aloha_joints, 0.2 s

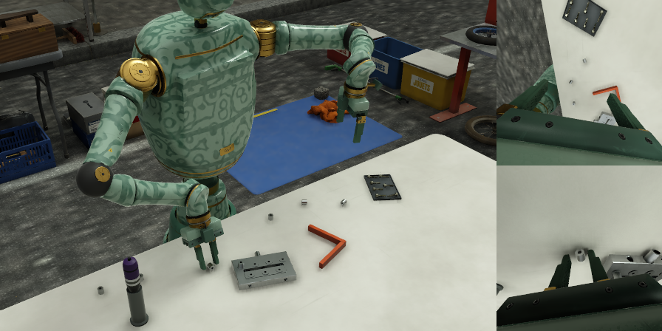R joints 54 54 -103 120 44 -80 120, 340 -246 23, 33 -6 -94, 16 99 -1, 32. L joints 90 58 -83 114 133 -118 -20, 410 271 292, -8 0 -100, 90 -44 -7, 110. Torso joints 376. Base. Camera 1321 -991 1132, -62 57 -54, 68 73 -1
[1.578, 1.018, -1.454, 1.993, 2.316, -2.061, -0.352, 1.00, 0.943, 0.949, -1.792, 2.088, 0.760, -1.388, 2.087, 0.29, 0.376, 0.000, 0.000, 0.000]

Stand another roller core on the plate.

[1.578, 1.018, -1.455, 1.993, 2.315, -2.062, -0.351, 1.00, 0.792, 0.929, -1.798, 2.109, 0.379, -1.521, 2.310, 0.29, 0.376, 0.000, 0.000, 0.000]
